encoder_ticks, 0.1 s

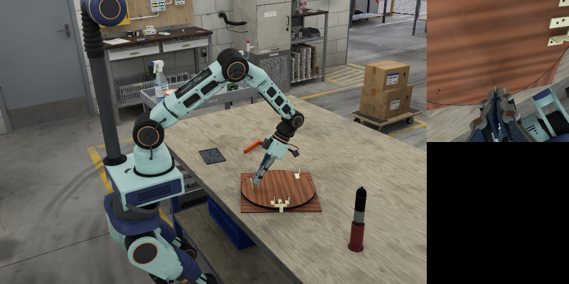R joints 21 51 15 91 -11 72 19, 417 -70 823, -53 9 -84, -32 -94 10, 0. Torso joints 330. Base. Camera -314 -1274 1635, 38 83 -41, 90 -44 -6
2285,2628,2221,3086,1921,2870,2263,0,330,0,0,2048

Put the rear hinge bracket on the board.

2241,2575,2196,3139,1901,2795,2351,0,330,0,0,2048
